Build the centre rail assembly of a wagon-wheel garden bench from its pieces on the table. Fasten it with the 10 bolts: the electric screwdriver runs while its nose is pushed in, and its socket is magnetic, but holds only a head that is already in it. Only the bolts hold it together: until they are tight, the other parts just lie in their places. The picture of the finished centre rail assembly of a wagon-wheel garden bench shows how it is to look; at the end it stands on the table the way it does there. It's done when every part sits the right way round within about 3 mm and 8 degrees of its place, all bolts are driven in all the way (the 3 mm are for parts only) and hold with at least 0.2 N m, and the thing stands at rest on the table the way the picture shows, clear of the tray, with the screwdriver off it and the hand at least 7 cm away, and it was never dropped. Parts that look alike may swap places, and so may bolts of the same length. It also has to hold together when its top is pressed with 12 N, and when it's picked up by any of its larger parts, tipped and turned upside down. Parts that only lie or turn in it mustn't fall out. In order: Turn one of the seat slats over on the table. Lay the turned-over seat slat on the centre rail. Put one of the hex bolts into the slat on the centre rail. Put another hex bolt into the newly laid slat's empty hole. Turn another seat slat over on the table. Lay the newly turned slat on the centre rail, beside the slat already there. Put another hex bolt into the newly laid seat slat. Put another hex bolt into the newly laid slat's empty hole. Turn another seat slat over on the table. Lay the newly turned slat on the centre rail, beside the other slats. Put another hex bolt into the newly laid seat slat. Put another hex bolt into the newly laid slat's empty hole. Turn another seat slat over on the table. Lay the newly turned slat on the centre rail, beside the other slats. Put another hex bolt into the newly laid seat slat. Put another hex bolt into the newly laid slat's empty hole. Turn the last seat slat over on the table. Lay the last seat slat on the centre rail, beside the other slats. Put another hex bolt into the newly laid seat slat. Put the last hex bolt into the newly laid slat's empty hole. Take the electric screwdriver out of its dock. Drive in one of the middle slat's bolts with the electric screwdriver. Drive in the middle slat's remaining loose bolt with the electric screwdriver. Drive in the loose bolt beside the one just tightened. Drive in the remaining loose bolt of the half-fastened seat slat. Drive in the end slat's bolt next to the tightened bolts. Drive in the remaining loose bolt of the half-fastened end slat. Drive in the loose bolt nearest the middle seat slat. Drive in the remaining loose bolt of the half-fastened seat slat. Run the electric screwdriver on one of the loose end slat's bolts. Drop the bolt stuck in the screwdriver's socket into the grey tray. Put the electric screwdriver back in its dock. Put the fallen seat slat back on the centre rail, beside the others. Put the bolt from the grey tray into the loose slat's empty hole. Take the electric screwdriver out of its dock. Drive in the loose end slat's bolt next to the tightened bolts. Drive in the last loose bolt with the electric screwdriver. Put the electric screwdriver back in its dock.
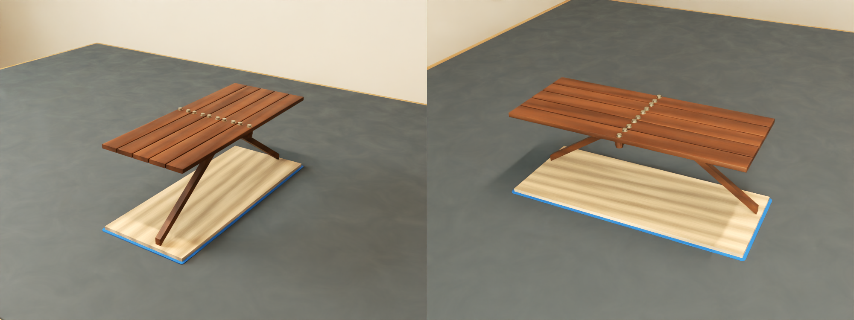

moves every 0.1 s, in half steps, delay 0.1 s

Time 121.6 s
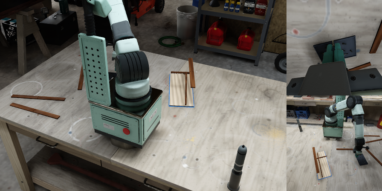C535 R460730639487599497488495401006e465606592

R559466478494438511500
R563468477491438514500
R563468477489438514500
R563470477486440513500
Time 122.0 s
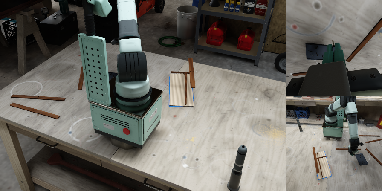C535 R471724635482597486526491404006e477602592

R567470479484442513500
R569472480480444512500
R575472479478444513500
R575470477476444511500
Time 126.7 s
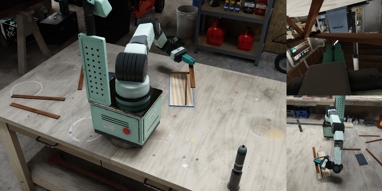C535 R566711625570513430571501571006e502651607

R498502488
R497504476
R497508464
R496506460
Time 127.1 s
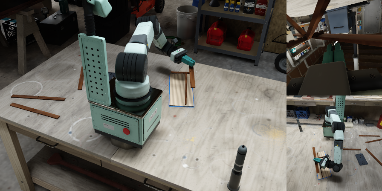C535 R565712620570513430570501571006e501648607

R496504460
R498500470
R498502482500502500500
R498500492
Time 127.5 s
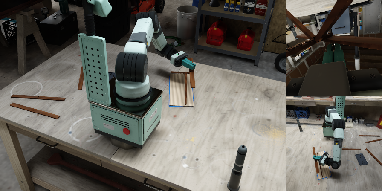C535 R565713614570513430571501571006e501643607

hold
hold
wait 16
R500500500499500504500
R500500502
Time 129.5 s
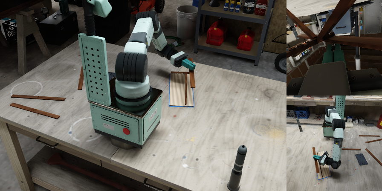C535 R565713614570514430571502570006e501643607

hold
hold
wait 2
R502502500
R502506500
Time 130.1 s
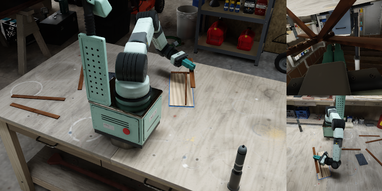C535 R565713614570514430571502570006e501643607

R500508500
R500506500
R500500500
hold
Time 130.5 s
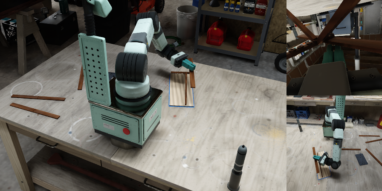C535 R565713614570514429571502570006e502644607

hold
hold
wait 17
R498500500500500498500
hold
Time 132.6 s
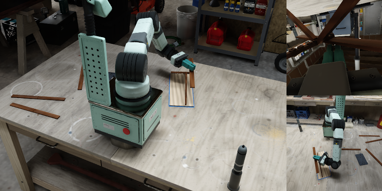C535 R565713614570514430571502570006e502643607

R498500502500500498500
hold
R500500500
hold
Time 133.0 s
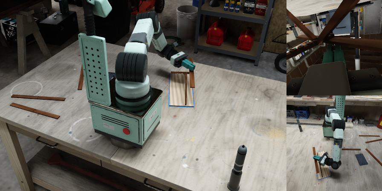C535 R565713614570513429571502570006e501644607

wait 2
R500502500
hold
R500502498
hold
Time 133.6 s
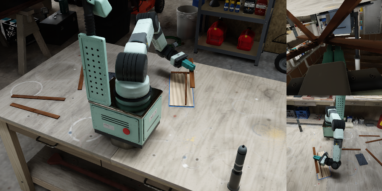C535 R565714614570513429571502570006e501644607

R500502500
R498504502
hold
R500502500
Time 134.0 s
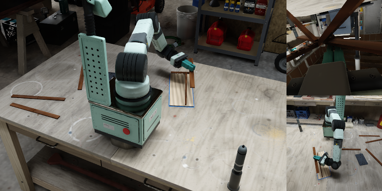C535 R565714614570513429571501570006e501645607

R502502500500500498500
R502502498502500498500
hold
R500498500502500500500
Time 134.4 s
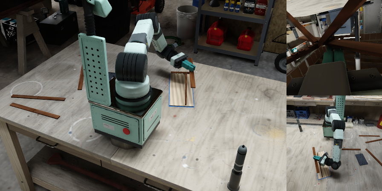C535 R565714614570513430571500570006e501645607

R500500500
R500500500
R500502500
R500504500
R500504500
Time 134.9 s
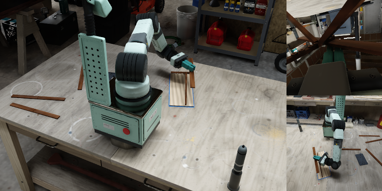C535 R565715614570513430571500570006e501645607

hold
R500502500
hold
R500502498
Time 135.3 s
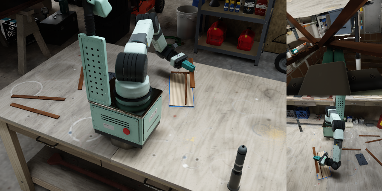C535 R565715614570513430571500570006e501646607

R500502498
R498504498
R498506500
R500500500
hold
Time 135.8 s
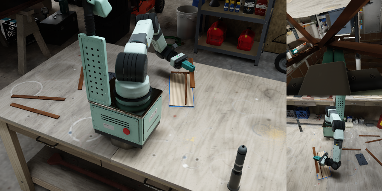C535 R565715614570512430571500570006e501646607

hold
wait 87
R498500500500500500515
R498500500500500500504
R498498500
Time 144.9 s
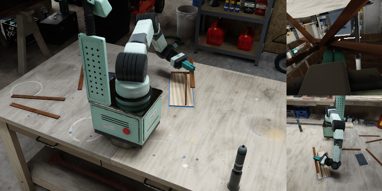C535 R565715614570513430571500570006e501646607

R498490500
R498480500
R492464502501498504500
R480456502502496510500
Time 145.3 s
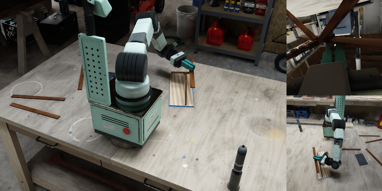C535 R564712614570513430571500571010e501644607

R451464508505492527500
R420478516509488543500
R400490520510486553500
R396502519509486553500
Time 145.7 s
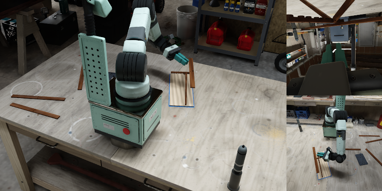C535 R550706616569536437563515577010e496623602

R390510520509484553500
R390516520508484551500
R386520521507484547500
R386524521507484544500
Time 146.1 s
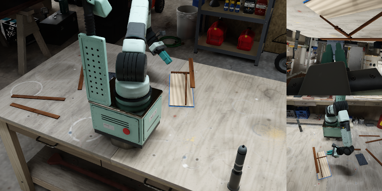C535 R529708620559560446547529583010e494613598

R382526521506482542500
R383526519506480540500
R383528519506476540500
R394528519507476535500
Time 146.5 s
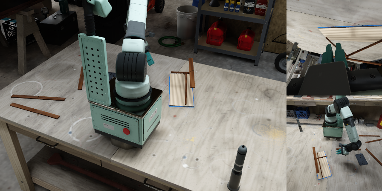C535 R505713624546577456525536590010e492608596

R394530519507476533500
R393530517508476531500
R391534515508474531500
R391536515510472529500
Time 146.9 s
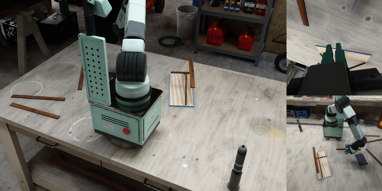C535 R479721628532590469496534594010e487609597

R393540517513472526500
R389544518515470526500
R389544516519470525500
R389544514521470524500
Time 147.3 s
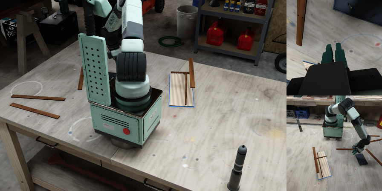C535 R459728631521596482474523594010e483612598

R395542515519470525500e471524510
R401544515519470523500
R425544513514476520500
R447542509509484515500
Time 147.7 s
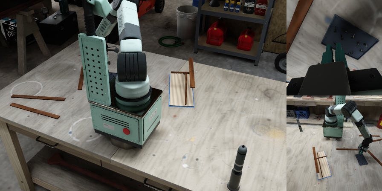C535 R438737633507600498452505587010e476617600

R475534507505492507500
R490524502
R500512502
hold
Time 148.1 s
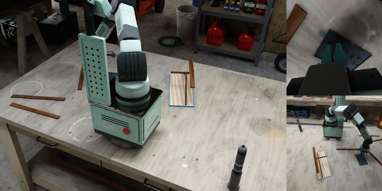C535 R433744634503600501447500585010e472622602

hold
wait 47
R502500502
R507500503
R509502504
